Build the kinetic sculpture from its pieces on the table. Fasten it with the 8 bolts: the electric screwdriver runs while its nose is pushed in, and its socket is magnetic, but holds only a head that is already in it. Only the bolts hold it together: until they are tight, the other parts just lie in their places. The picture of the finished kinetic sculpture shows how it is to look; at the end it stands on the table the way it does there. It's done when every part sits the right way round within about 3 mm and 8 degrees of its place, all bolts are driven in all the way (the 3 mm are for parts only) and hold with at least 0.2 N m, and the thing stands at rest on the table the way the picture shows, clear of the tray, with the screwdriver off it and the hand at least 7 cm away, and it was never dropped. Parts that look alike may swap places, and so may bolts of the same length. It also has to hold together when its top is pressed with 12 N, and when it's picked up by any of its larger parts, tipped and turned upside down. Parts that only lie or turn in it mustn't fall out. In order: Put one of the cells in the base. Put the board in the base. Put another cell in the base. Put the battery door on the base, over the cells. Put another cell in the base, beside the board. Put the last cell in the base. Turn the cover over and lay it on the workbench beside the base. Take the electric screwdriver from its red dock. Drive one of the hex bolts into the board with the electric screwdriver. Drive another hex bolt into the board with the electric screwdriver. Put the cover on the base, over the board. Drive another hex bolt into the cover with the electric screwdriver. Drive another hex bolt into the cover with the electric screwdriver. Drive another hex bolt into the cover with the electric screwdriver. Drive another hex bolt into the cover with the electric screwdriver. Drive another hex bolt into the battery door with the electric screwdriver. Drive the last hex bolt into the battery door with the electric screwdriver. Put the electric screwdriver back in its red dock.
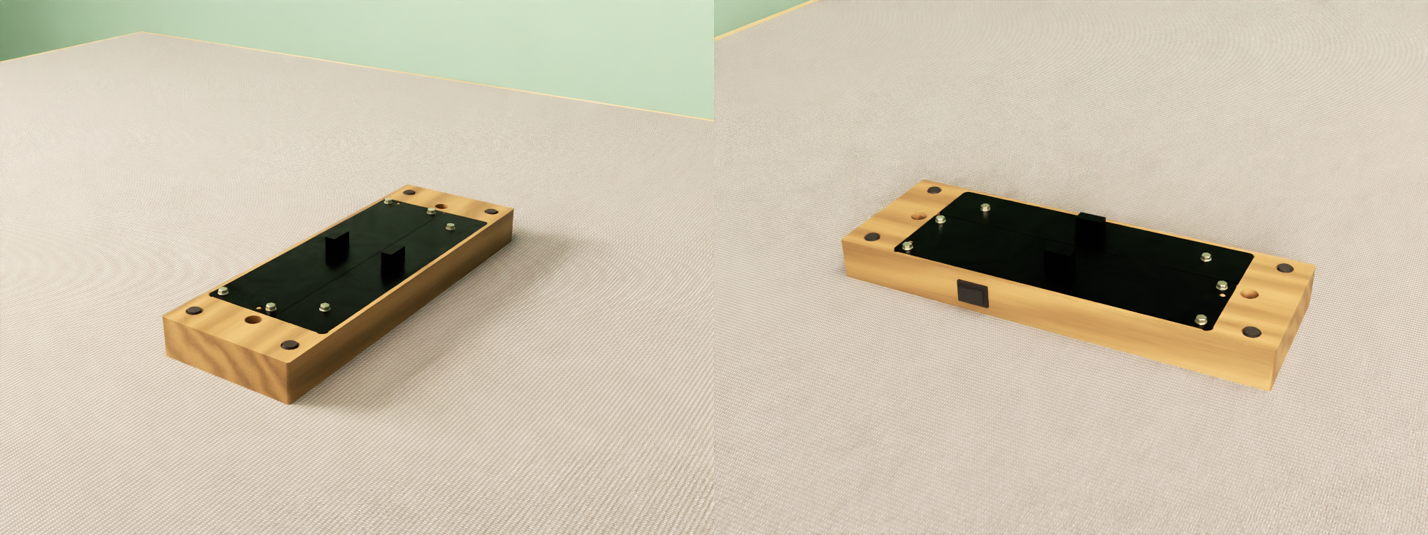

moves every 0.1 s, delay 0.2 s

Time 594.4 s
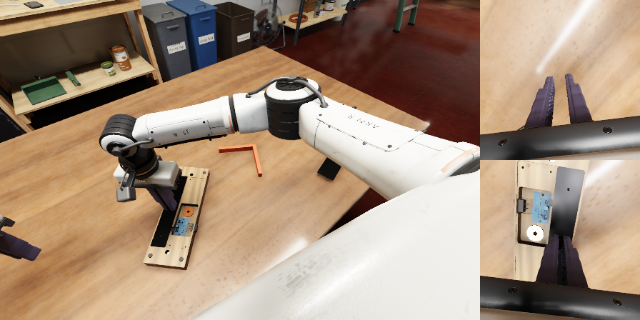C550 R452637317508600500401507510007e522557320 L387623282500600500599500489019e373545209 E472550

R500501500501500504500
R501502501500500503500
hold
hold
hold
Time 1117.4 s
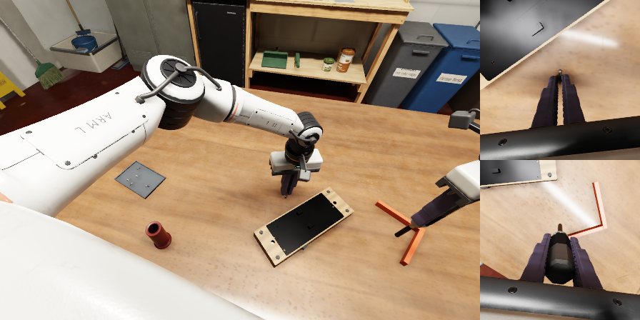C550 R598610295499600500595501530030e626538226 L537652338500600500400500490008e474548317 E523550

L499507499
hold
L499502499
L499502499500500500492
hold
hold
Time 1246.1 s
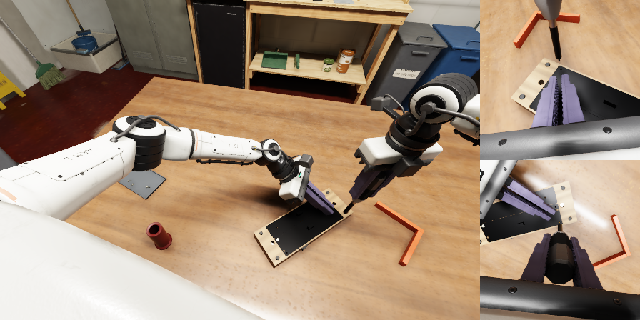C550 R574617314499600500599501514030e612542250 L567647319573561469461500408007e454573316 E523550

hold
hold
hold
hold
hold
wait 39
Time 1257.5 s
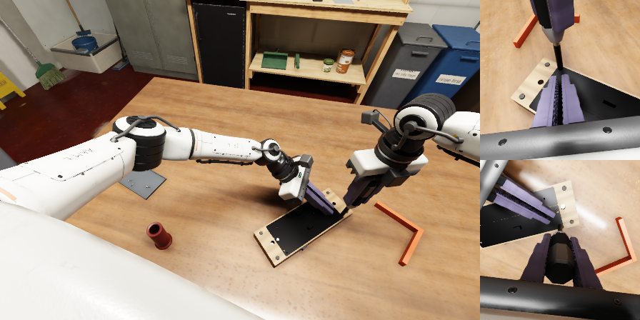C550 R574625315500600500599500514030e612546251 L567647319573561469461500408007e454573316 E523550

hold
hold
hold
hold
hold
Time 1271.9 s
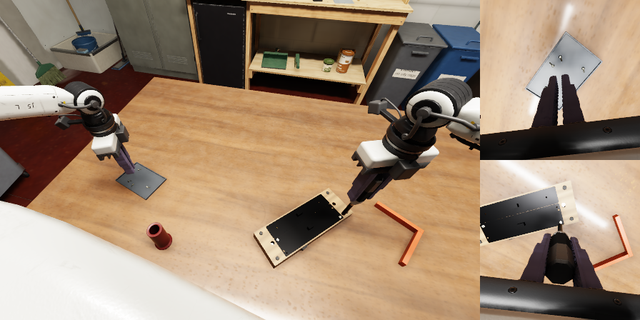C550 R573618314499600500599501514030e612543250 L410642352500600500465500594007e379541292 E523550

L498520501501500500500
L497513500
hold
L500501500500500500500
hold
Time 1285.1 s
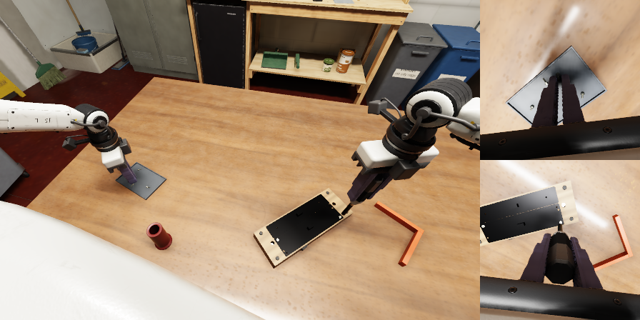C550 R573618314499600500599501514030e612543250 L407656353500600500455500589004e383543297 E523550

hold
hold
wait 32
R500498500 L500499500
R500491501 L500494500
R497484501 L501485500500501500500
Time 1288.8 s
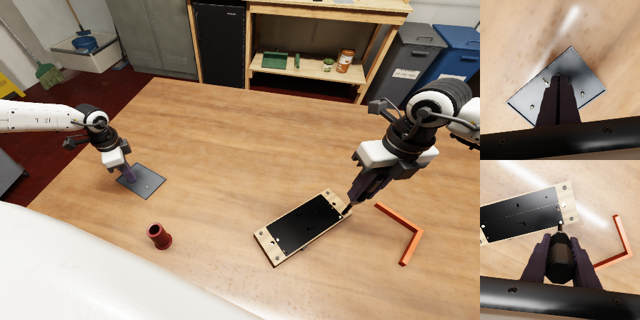C550 R573618314499600500599501514030e612543250 L407656353500600500455500589002e383543297 E523550

R483480503500498500500 L504474499500507501500
R466480504500497500500 L509468497500514501500
R456484505500496500500 L516477495499526502500
R452489504500495500500 L521489493498536504500
R451492504500495500500 L523496493499541505500
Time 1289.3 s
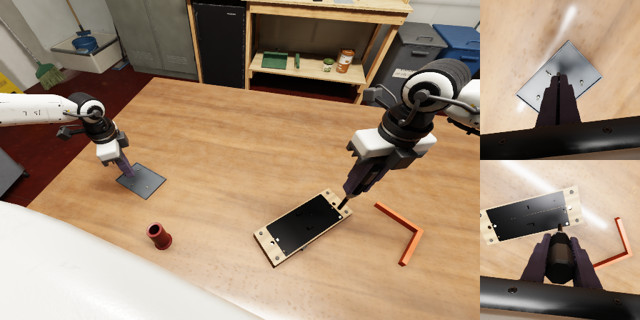C550 R564610315499600500599501517030e607539257 L410644352499600501469499595002e380540293 E523550

R451493503500496500500 L523499493500542504500e506496508
R452492504501496501500 L523500494501542503500
R453491505501496501500 L525499496502541503500
R457491505500496500500 L525499496502541503500
R463492504500496500500 L525499496502541503500
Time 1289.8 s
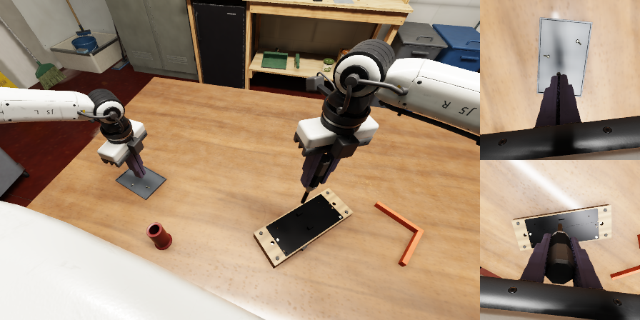C550 R537606318499600500597501525030e591537268 L423642348492600505545499590002e383539297 E523550

R474495503 L525498496503541502500
R484497501 L526498496504541502500
R493498500501499500500 L526498497504541501500
L526497497504541500500
L527497495504542500500
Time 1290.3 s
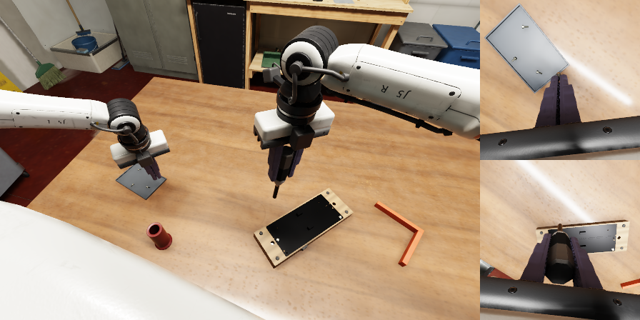C550 R522603319500600500596500529030e581536273 L437642346495599516595500532002e385540299 E523550

L528498493505542499500
L531499493506541498500
L533500493508540496500
L537500491509540494500
L540500488509540491500
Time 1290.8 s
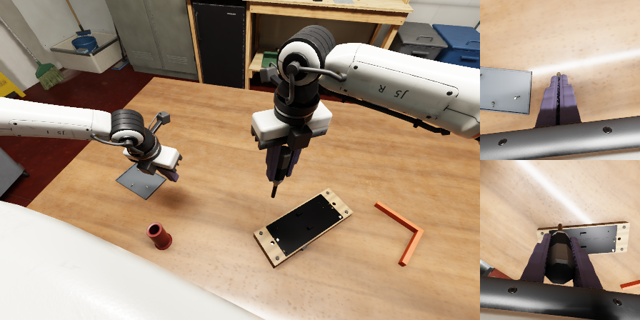C550 R522603319500600500595500530030e581536273 L452641343512596524590499456002e384541298 E523550

L545498488510539488500
L548496488509536485500
L541497489507528485500
L531499491505520487500
L526500491503516488500
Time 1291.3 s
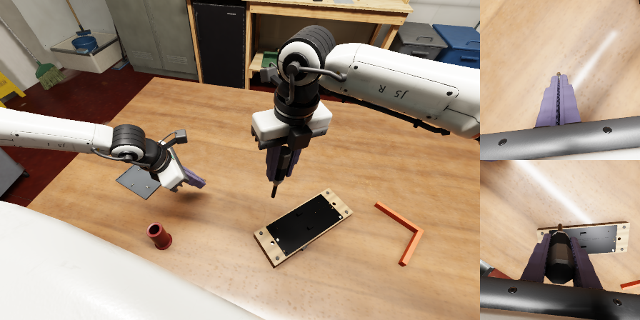C550 R522603319500600500595500530030e581536273 L476640337547586520539499408002e385542299 E523550

L525499492503515488500
L526500492503514488500e505516503
L527500492502513488500
L526500491501512487500
L527499491501512486500
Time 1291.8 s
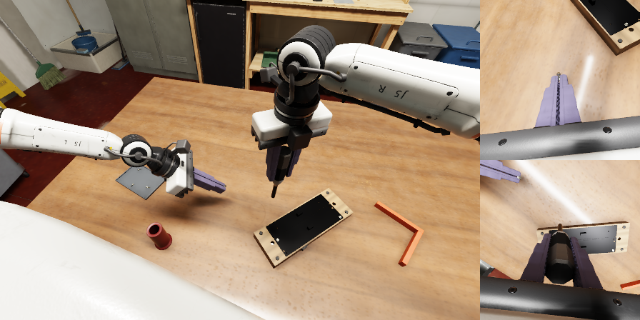C550 R522603319500600500595500530030e581536273 L490640332569572507511499401002e388549302 E523550

L535499488500516483500
L546497485499521477500
L548495484497522475500
L542493486495520477500
L530496489496514483500
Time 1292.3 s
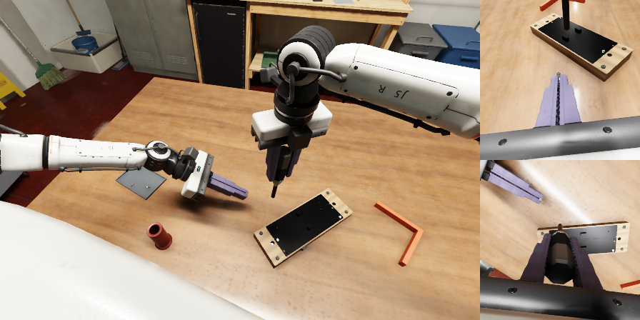C550 R522603319500600500595500530030e581536273 L510639326587545481480499402002e400573303 E523550

L517500492498508490500
R499499500 L507502495499503496500
hold
hold
L500500500
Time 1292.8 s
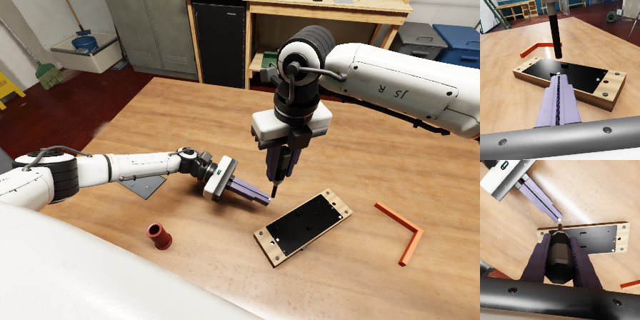C550 R522603319500600500595500530030e581536273 L521638321590523463462500408002e413583304 E523550

L500500500500501500500
hold
hold
hold
hold
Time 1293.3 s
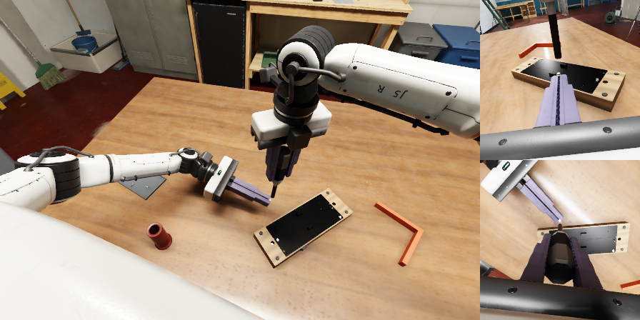C550 R522603319500600500595500530030e581536273 L521638321590524462461500408002e413583304 E523550

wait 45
R500501501
R498507503
R497511504
R498511503
R499509502
R499506501
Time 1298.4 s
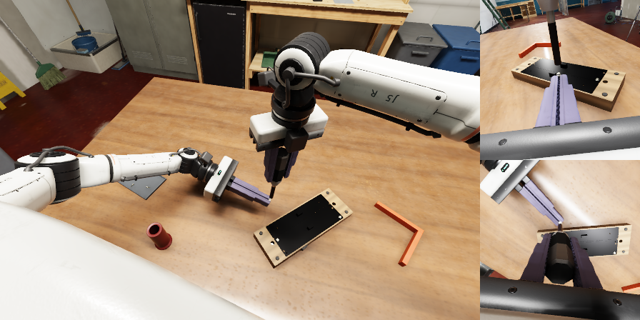C550 R521607321500600500595500530030e579538273 L521638321590524462461500408002e413582304 E523550

R499503500
R499502500
R500501499 L500499500
hold
hold
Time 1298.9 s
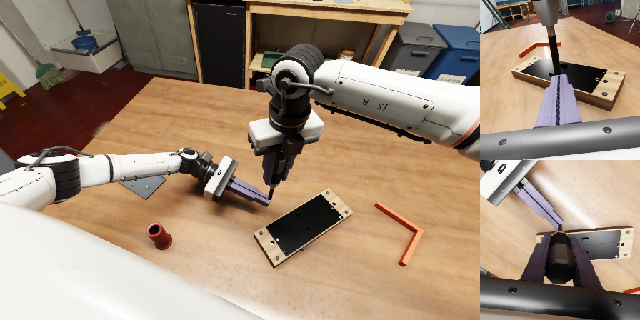C550 R521610321500600500595500530030e579539273 L521639321589524462461500408002e413582304 E523550

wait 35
R500501500
hold
hold
hold
hold
hold
hold
hold
hold
hold
R500501500500501500500
R500501500500506500500
R500501499500513500500
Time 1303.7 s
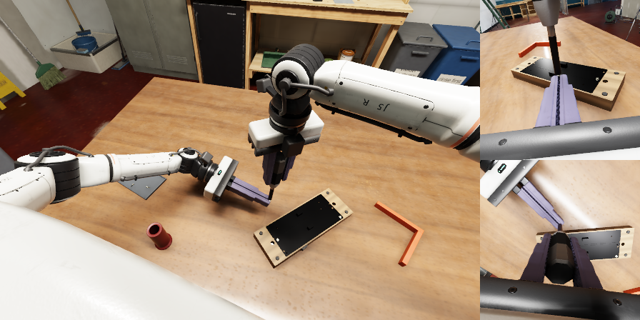C550 R521609321500600500595500530030e579539273 L521638321589524462461500408002e413582304 E523550

R499501499500519500500
R499501500500524500500
R499500500500526501500
R498499501500526501500
R499499501500526501500
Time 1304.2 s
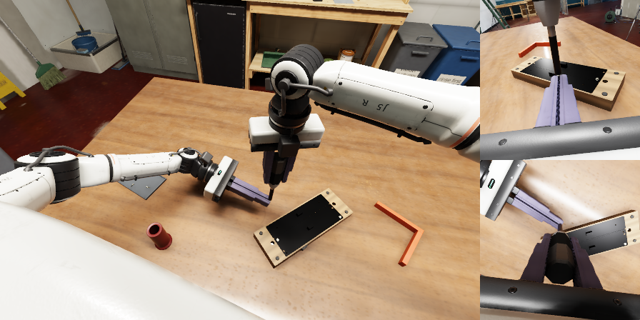C550 R521610321500600500600500499030e579539273 L521638321590524462461500408001e413582304 E523550

R499500500500527500500
R499499500500527500500
R499499500500526500500
R500499500500526501500
R500500500500526501500
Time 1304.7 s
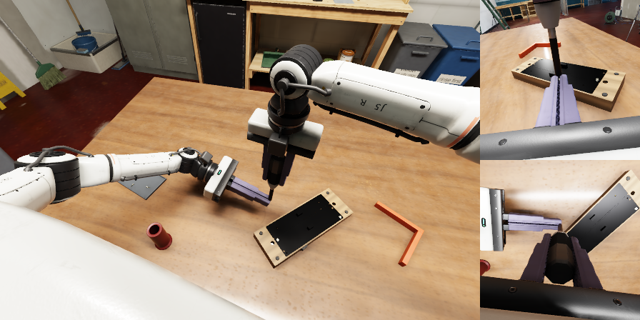C550 R521610321500600500587500451030e578539274 L521638321590523462461500408001e413582304 E523550

R499500500500526501500
R499500500500525500500
R499499500500520500500
R500499499500514500500
R500499499500508500500
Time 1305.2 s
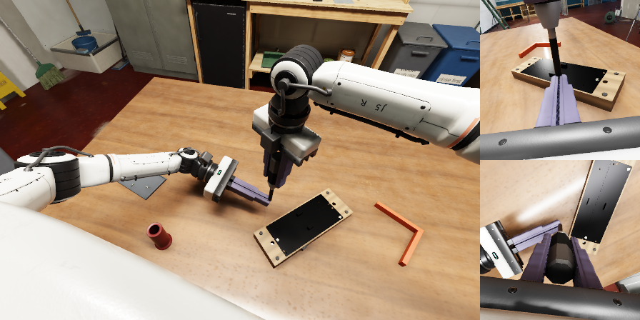C550 R520610321500600501555500416030e579540274 L521638321589524462461500408001e413582304 E523550

R500499499500502500500
R500499500499495500500
R500500500499490500500
R499500500500489500500
R499500499500490501500
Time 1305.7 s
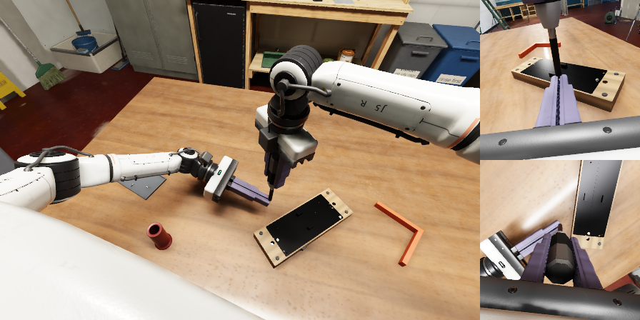C550 R520610321500600500551500414030e578540274 L521638321590524462461500408002e413582304 E523550

R500499500500494501500
hold
hold
hold
hold
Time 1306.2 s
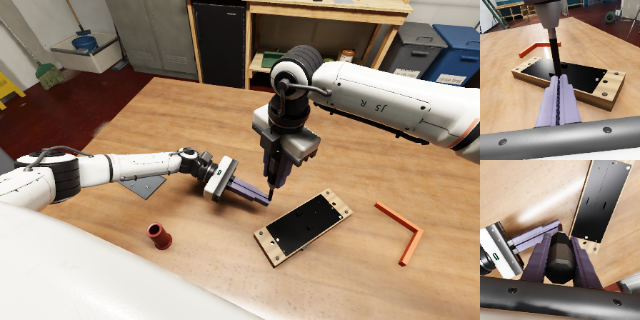C550 R520610321500600501560501420030e579540274 L521638321590524462461500408002e413582304 E523550

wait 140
L500500500500500500514
L500500500500500500507
hold
hold
hold
hold
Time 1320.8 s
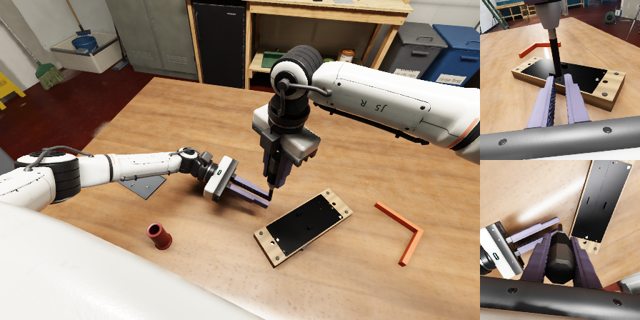C550 R520610321499600501560501420030e579540273 L521638321590524462461500408012e413582304 E523550

R500498499
R501493499
R503489496
R507492484
R511498470 L501500498500500501500
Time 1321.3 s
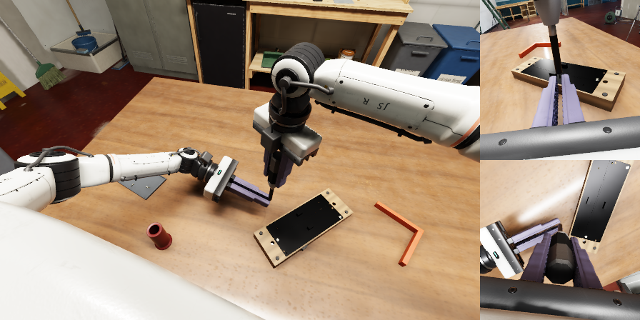C550 R521608320499600501560501420030e580539273 L521638321590524462461500408007e413582304 E523550

R513503460 L501500490501500504500
R514505455 L501501481503500508500
R514505453 L503504468506500513500
R513506456 L505506457508500517500e484471510
R510512467 L504506453508500518500
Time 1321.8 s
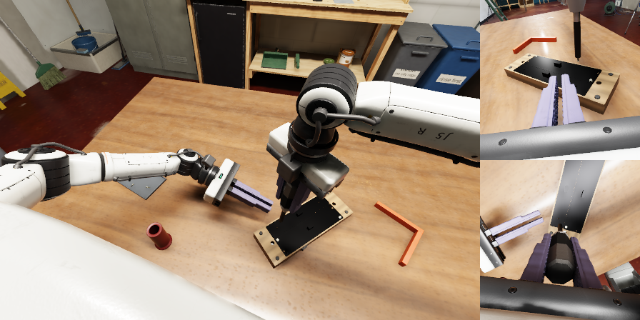C550 R528609299499600502560502420030e595539265 L522639313586536464461500408007e408578304 E523550

R507518479 L501505457507500517500
R503517490 L500508467505500513500
R500513497 L500512478503500508500
L499515488501501504500
R499502500 L499513495
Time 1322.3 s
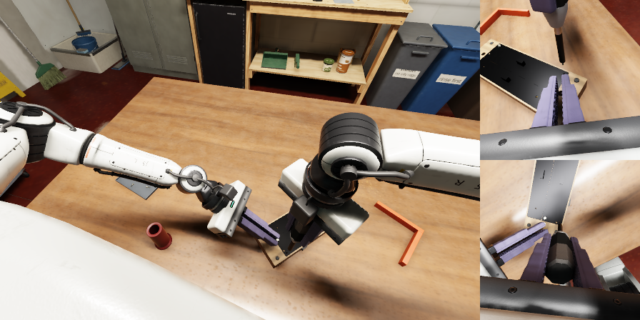C550 R531616289499600501560501420030e600543262 L523643293574561470462501408007e410562314 E523550

L499509499
R500499500 L500505500
L500503500
hold
hold
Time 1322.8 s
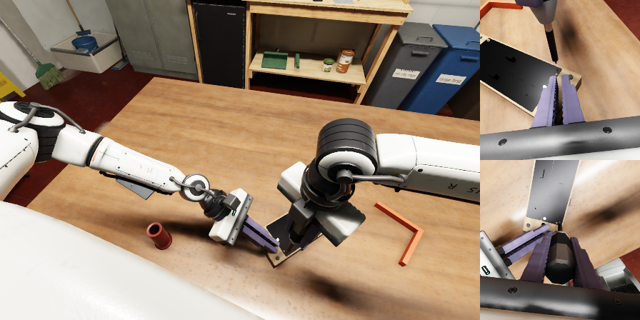C550 R530617289499600501560501420030e600544262 L523647292573561469461501408007e411564314 E523550

R500499500
hold
hold
hold
hold
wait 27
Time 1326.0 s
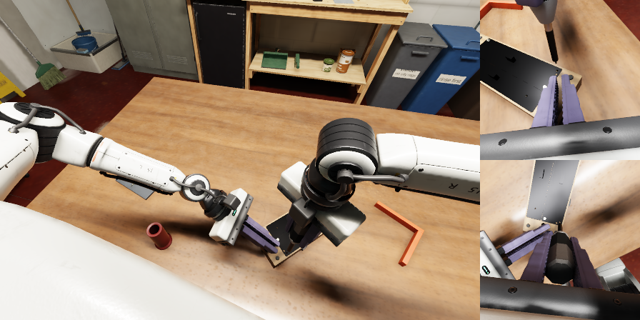C550 R530617289499600501560501420030e600543262 L523647292573561469461501408007e411564314 E523550

hold
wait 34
R500502500
R500507501
R500509502e498501502
R500508502
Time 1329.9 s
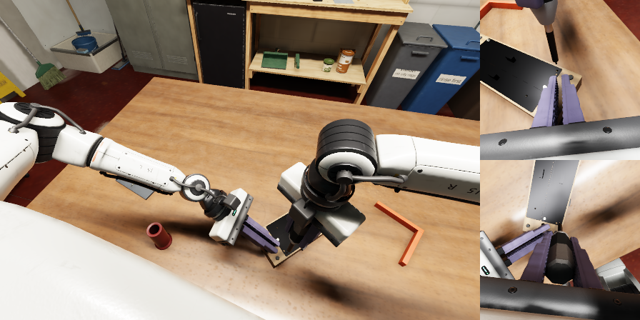C550 R531619289499600501560501420030e600544262 L523647292573561469461501408007e411564314 E523550

R499506501
R498504500
R499503499
R500502500
hold
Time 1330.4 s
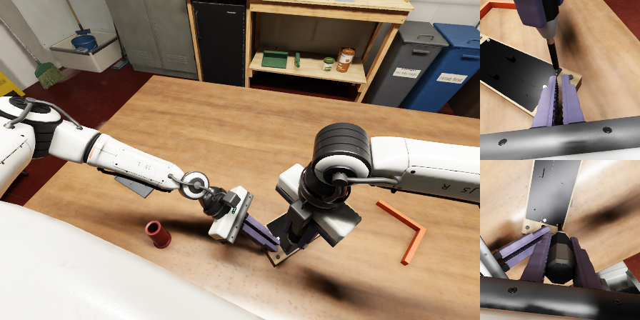C550 R530620290499600501560501420030e600543263 L523644292573561469461501408007e411562314 E523550

R500502500
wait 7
R500503500 L499505500
hold
hold
hold
hold
hold
R501502500
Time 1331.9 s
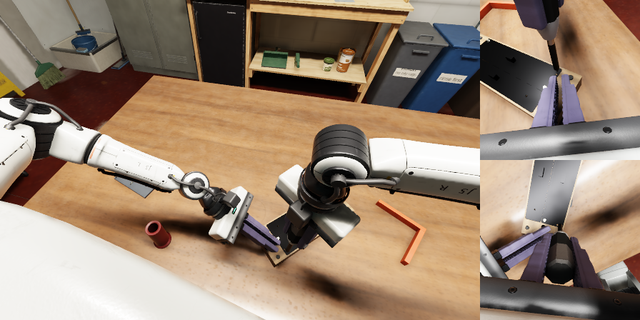C550 R530620290500600501560501420030e600543263 L524644292573561469461501408007e411562314 E523550

hold
R502501499
R502501499
hold
hold
hold
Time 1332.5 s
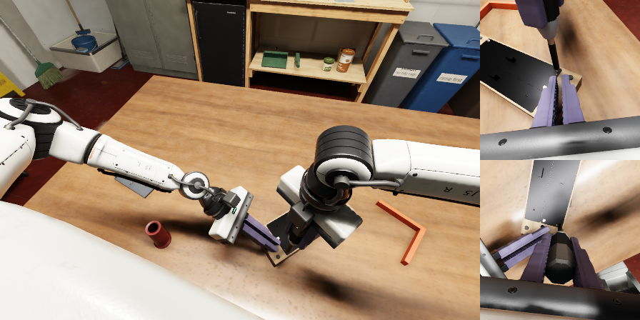C550 R530620289499600501560501420030e600543262 L523644292573561469461500408007e411562314 E523550

R500500501
R499500501499500499500
hold
R500499500
hold
hold
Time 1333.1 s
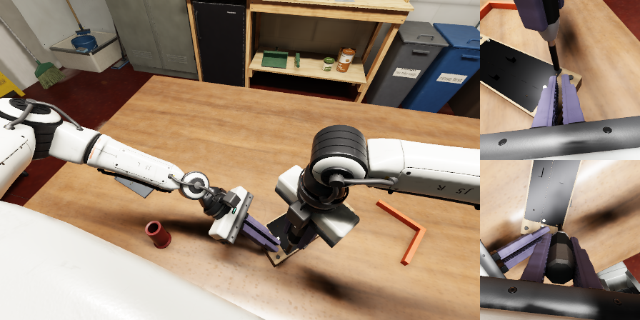C550 R530620290500600500560500420030e599543263 L523644292573561469461501408007e411562314 E523550

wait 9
R500500500
R500501500
R500502500
R500503500
R500503500
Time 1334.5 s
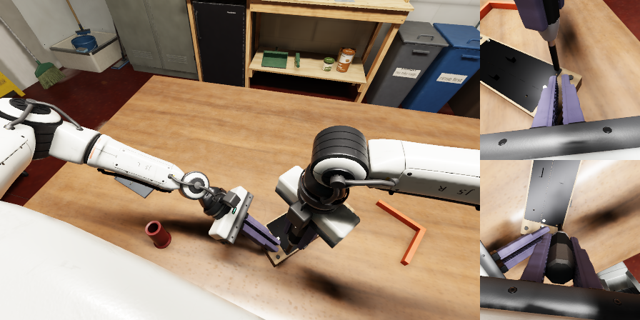C550 R530621290500600500560500420030e599543263 L523644292573561469461501408007e411562314 E523550

R500505499
R500506499
R500506499
R500507499
R500507499
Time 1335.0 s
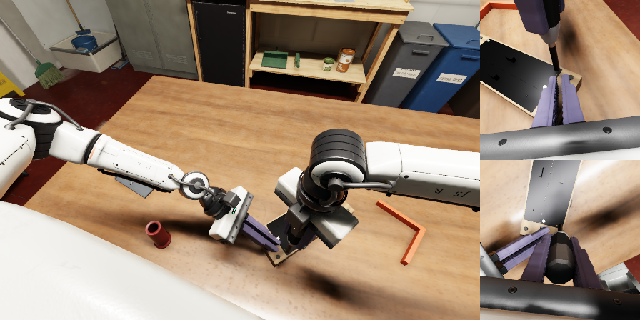C550 R530622290500600501560500420030e599544263 L523645292573561469461501408007e411563314 E523550

R500508499
hold
hold
hold
hold
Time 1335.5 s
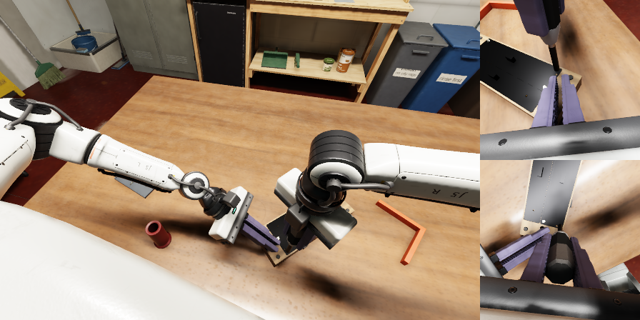C550 R530622290501600501560500420030e599544263 L524645293573561469461501408007e411563314 E523550

hold
hold
hold
hold
hold
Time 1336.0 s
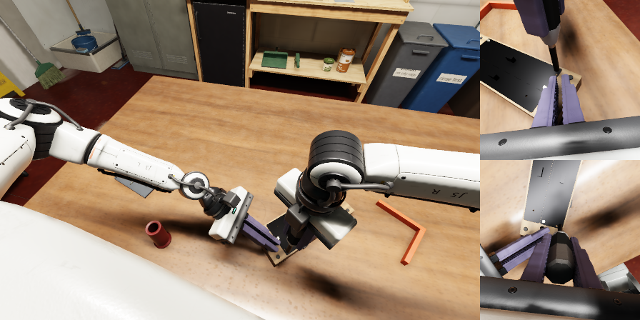C550 R530622290501600501560500420030e599544263 L524644293573561469461501408007e411563314 E523550

hold
hold
hold
hold
hold
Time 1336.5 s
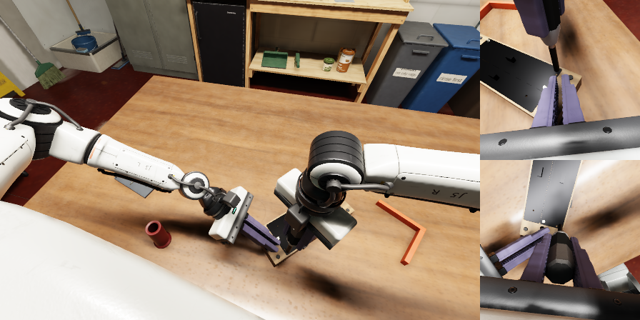C550 R530622290501600501560500420030e599544263 L524644292573561469461501408007e411563314 E523550

hold
hold
hold
hold
hold
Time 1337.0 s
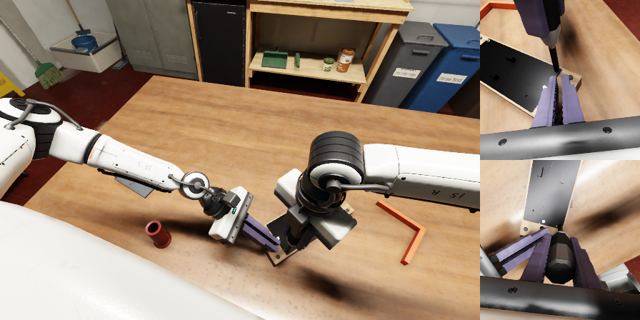C550 R530623290501600501560500420030e599544263 L523644292573561469461501408007e411563314 E523550

hold
hold
hold
hold
hold
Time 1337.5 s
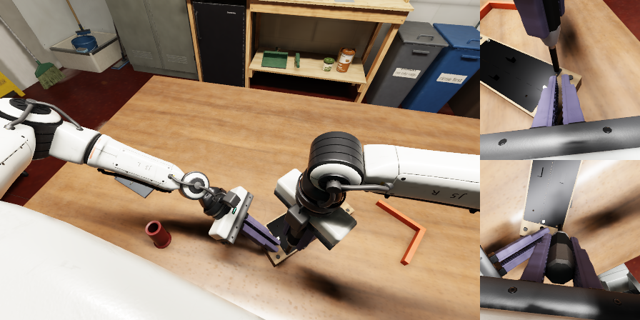C550 R530623290501600501560500420030e599544263 L523644292573561469461501408007e411563314 E523550

hold
hold
hold
hold
hold
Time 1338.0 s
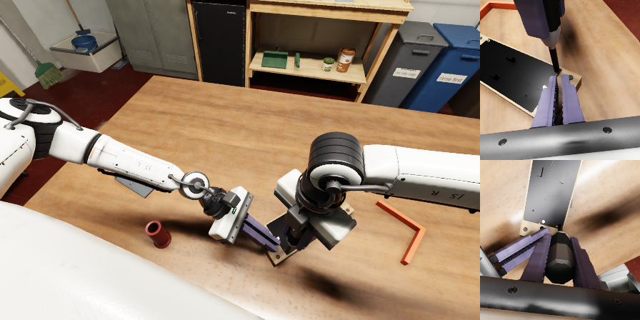C550 R530623290501600501560500420030e599545263 L523644292573561469461501408007e411563314 E523550

hold
hold
hold
hold
hold
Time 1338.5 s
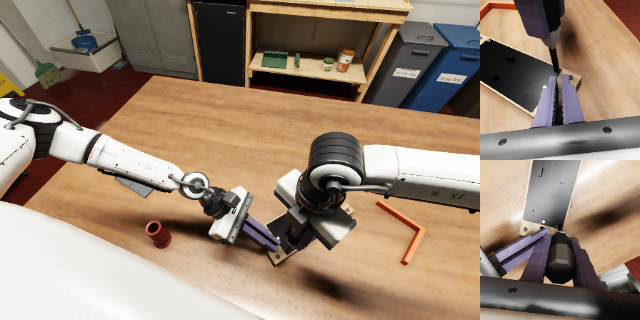C550 R530623290501600501560500420030e599545263 L523644292573561469461501408007e411562314 E523550

hold
hold
hold
hold
hold
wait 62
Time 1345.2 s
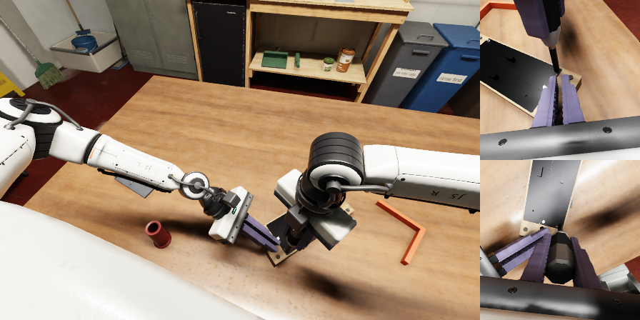C550 R530623290501600501560500420030e599545263 L523644292573561469461501408007e411563314 E523550

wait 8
R500503499
R500501499
R500498499
R500495499
R500491499
R500485500 L498504500
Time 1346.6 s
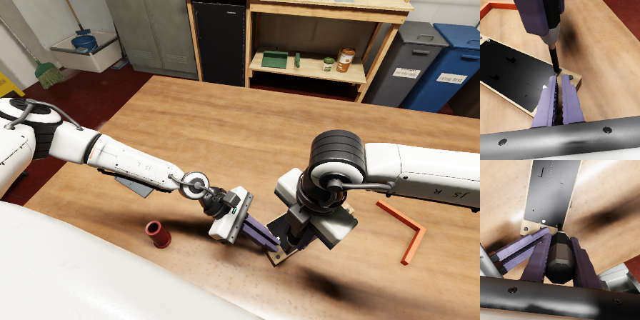C550 R530622289500600501560501420030e599544263 L523644292573561469461500408007e411562314 E523550

R500485501 L497499500
R500488500 L495492501
R500492500 L487479506
R500496499 L476470510
L470474514501495504500
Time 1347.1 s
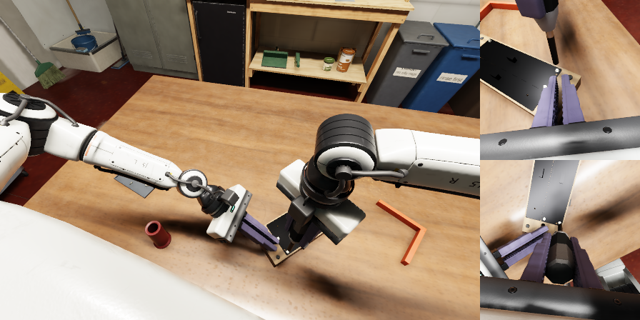C550 R530615289500600500560500420030e599541262 L520640293573562469461500408007e407558314 E523550

L468486517502489509500
L468493518503485511500
L467497518503485512500
L467500519502485512500e481484486
Re500499500 L467502520501484512500
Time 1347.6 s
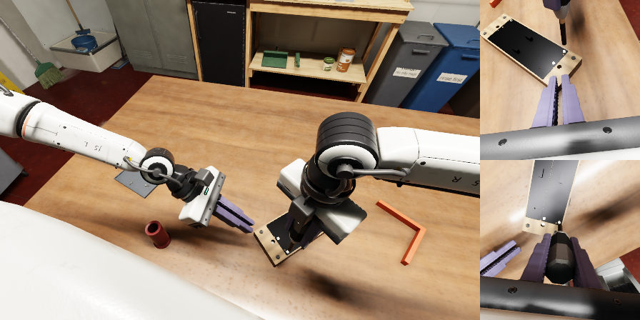C550 R530615289500600500560500420030e600541262 L503632302567573486480500402007e396539310 E523550

L462502523500480515500e472509475
L456500526500476518500
L451501527498472519500
L449501527496468518500e490495488
L449502525494464516500
